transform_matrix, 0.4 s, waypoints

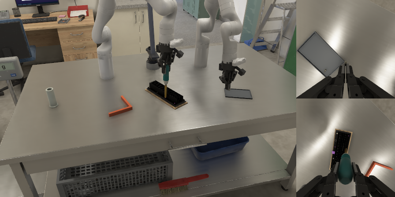R 445 -34 204, 0 1 -100, 60 -80 -1, 31. L 497 305 82, 11 5 -99, 41 -91 0, 2. Camera 1579 -364 778, -82 17 -54, 21 98 -2
right matrix: 0.798 0.603 -0.001 0.445 0.603 -0.798 0.008 -0.034 0.004 -0.007 -1.000 0.204; gripper: 0.031
left matrix: 0.907 0.407 0.111 0.497 0.404 -0.913 0.050 0.305 0.121 0.000 -0.993 0.082; gripper: 0.002

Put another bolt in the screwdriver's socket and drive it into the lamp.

right matrix: 0.798 0.602 -0.002 0.444 0.602 -0.798 0.008 -0.035 0.003 -0.007 -1.000 0.197; gripper: 0.000
left matrix: 0.981 -0.090 0.173 0.499 -0.087 -0.996 -0.019 0.271 0.174 0.004 -0.985 0.092; gripper: 0.000
